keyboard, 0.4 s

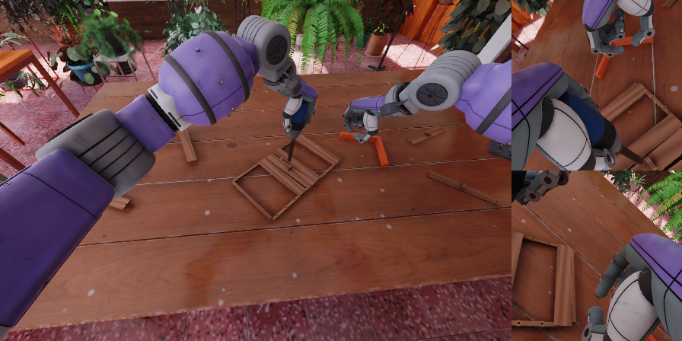R 257 351 413, 0 100 0, -29 0 96, 5, tips 17 33 107, 18 61 108, 7 44 74, -10 40 66. L 101 317 415, -3 100 -1, -82 -3 -57, 27, tips 16 -24 124, 21 -67 124, 4 -64 123, -12 -66 122. Base. Head -5 50. Camera 484, 0 77 64, 100 0 0

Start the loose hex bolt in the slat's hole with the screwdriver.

R> x1 L> a14 f3 w34 x15 thumb -1 0 0
